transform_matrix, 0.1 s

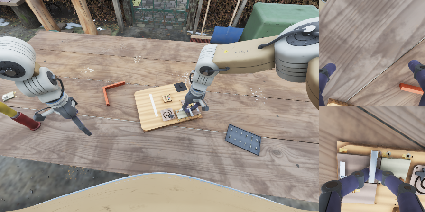R 435 -150 43, -2 3 -100, -33 94 3, 0, tips 0 -7 144, 0 4 145. L 337 321 117, 0 0 -100, 76 65 0, 115, tips 0 66 146, 0 -66 147. Base. Head 0 57. Camera 91 1 617, 54 0 -84, 0 -100 0
right matrix: -0.944 -0.331 -0.018 0.435 -0.331 0.943 0.026 -0.150 0.008 0.030 -1.000 0.043; gripper: 0.000; thumb: 0.000 -0.007 0.144; index: 0.000 0.004 0.145
left matrix: -0.645 0.764 -0.001 0.337 0.764 0.645 -0.002 0.321 -0.001 -0.002 -1.000 0.117; gripper: 0.115; thumb: 0.000 0.066 0.146; index: 0.000 -0.066 0.147
base: 0.000 0.000 0.000
head: -0.001 0.994

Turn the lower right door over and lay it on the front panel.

right matrix: -0.944 -0.331 -0.017 0.435 -0.331 0.943 0.025 -0.150 0.007 0.029 -1.000 0.042; gripper: 0.001; thumb: 0.000 -0.012 0.144; index: 0.000 0.008 0.145
left thumb: 0.000 0.067 0.146; index: 0.000 -0.065 0.147
